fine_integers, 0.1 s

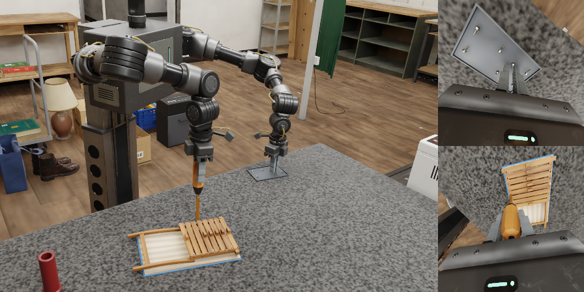R 485 -270 204, -1 -3 -100, 73 -68 1, 31. L 555 222 15, -1 0 -100, 17 99 0, 9. Base. Camera 1020 -1185 829, -41 80 -44, 88 48 5
48533,-27033,20424,28624,12502,-343,3122,55527,22249,1507,-2622,-31254,40,913,0,0,0

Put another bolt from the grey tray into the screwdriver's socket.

48471,-27094,20506,28633,12503,-353,0,55522,22254,1489,-2626,-31261,41,957,0,0,2
